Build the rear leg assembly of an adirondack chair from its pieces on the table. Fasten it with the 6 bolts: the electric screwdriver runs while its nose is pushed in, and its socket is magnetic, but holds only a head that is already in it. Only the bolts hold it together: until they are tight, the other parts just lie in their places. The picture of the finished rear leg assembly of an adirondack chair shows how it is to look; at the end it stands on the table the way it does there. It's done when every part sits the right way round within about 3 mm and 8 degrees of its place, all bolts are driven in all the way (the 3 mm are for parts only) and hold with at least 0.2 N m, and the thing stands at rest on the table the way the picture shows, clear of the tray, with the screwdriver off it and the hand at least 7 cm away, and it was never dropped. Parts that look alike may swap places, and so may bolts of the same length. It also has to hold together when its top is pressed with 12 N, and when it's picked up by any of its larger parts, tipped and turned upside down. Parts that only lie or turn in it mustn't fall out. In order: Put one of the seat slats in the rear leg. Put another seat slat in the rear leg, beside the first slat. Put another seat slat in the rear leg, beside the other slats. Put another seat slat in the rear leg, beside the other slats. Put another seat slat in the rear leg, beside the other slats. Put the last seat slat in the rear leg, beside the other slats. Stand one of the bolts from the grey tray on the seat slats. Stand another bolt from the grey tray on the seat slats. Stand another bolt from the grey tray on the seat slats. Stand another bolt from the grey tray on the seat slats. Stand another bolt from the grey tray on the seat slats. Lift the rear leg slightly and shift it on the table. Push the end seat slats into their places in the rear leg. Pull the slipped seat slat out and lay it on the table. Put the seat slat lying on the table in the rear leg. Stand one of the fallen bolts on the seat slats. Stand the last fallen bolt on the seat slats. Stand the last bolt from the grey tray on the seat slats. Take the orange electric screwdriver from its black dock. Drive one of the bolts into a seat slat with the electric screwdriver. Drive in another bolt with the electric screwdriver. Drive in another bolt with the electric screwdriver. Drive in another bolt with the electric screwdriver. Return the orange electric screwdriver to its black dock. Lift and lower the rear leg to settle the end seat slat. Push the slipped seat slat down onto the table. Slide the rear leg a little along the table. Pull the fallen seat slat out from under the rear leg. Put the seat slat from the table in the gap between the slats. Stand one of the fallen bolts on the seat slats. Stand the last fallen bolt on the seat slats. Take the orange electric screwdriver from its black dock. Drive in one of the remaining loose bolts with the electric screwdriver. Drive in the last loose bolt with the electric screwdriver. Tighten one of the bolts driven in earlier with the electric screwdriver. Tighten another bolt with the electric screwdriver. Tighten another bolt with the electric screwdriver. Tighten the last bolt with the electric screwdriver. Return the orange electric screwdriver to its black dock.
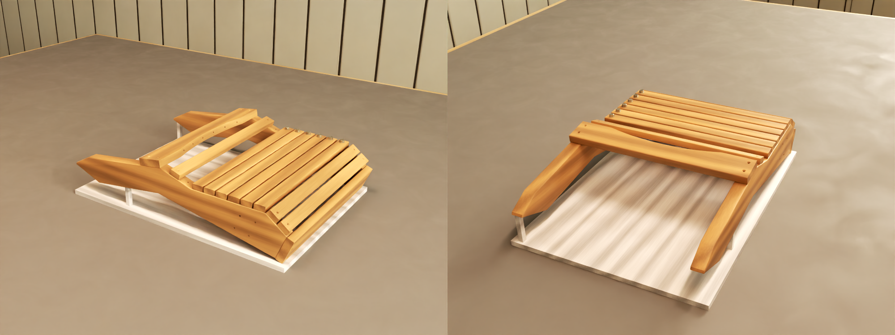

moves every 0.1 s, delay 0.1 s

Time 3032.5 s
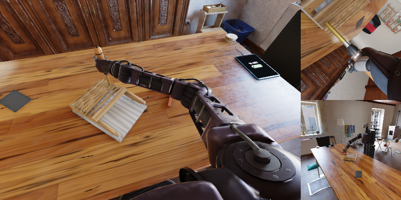C554 R449596381477508597405520476000t516559595i518562604m504535603r490547601l477559592e541588319 E476553

R485492479499498500500
R482493476500498500500
R480494473500496500500
R478495471500495500500
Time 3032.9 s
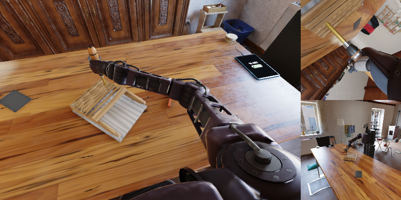C554 R444593375475508596406520474000t516559595i518562604m504535603r490547601l477559592e538589319 E476553

R479497470500494500500m500493496
R478498470499493500500
R478498470499493500500
R478498471500493500500
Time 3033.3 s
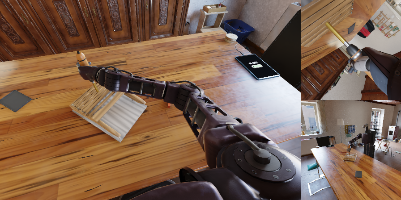C554 R436592364468508594408520467000t516559595i518562604m504535602r490547601l477559592e534590318 E476553

R478499471500493500500
R479499472500493500500
R481500474500494500500
R484501477500495500500
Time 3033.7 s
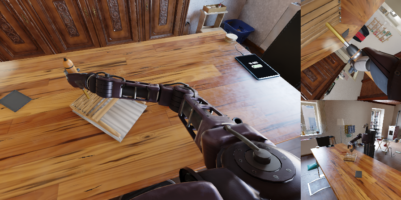C554 R427592353459508591411520458000t516559595i518562604m504535602r490547601l477559592e529591317 E476553

R486501480499497500500m500494497
R487501482499497500500
R489502484
R492503488500498499500
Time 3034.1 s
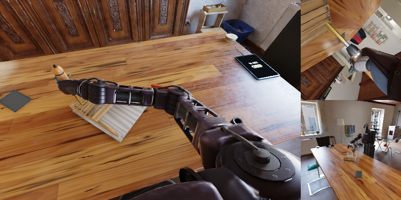C554 R421593345454508589413519454000t516559595i518562604m504535603r490547601l477559592e525593315 E476553

R495503492l499500500
R497502496
hold
R500499498l501499500
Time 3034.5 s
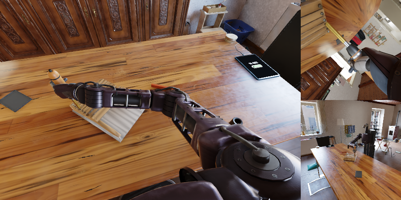C554 R419594342453508588414520452000t516559595i518562604m504535603r490547601l477559592e523594314 E476553

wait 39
Rm500493496
hold
hold
hold
hold
hold
hold
hold
hold
hold
hold
hold
hold
Rm500494497
hold
hold
hold
hold
hold
hold
hold
hold
hold
hold
hold
hold
hold
hold
hold
hold
hold
hold
hold
hold
hold
hold
hold
hold
hold
hold
hold
hold
hold
hold
hold
hold
hold
hold
hold
hold
hold
Rl499500500
hold
hold
Rl501500500
Rl501499500
hold
Rl501500500
hold
hold
Rl500501500
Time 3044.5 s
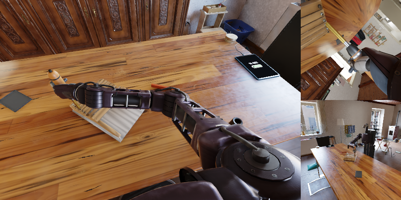C554 R419594342453508588414520452000t516559595i518562604m504535603r490547601l477558592e523594314 E476553

hold
hold
hold
hold
hold
Rt504524478
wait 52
Rm500493496
hold
hold
hold
hold
hold
hold
hold
hold
hold
hold
hold
Rm500494497
hold
hold
hold
hold
hold
hold
hold
hold
hold
hold
hold
hold
hold
hold
hold
hold
hold
hold
hold
hold
hold
hold
hold
hold
hold
hold
hold
hold
hold
hold
hold
hold
hold
hold
hold
hold
hold
hold
hold
hold
hold
Rt503524479
hold
hold
hold
Rt504525478
hold
hold
hold
hold
hold
hold
hold
Rt504525477
hold
hold
hold
Rt504524478
hold
hold
hold
hold
hold
hold
hold
hold
hold
hold
hold
hold
hold
R500500498
R499502498
R499503497
R500502498
R500501498
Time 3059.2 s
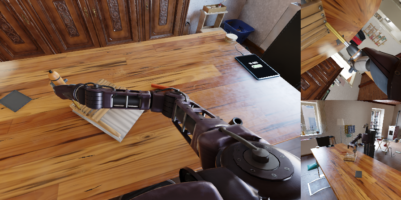C554 R419595342453508588414520452000t516559595i518562604m504535603r490547601l477559592e523594314 E476553

hold
hold
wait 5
R500500499
hold
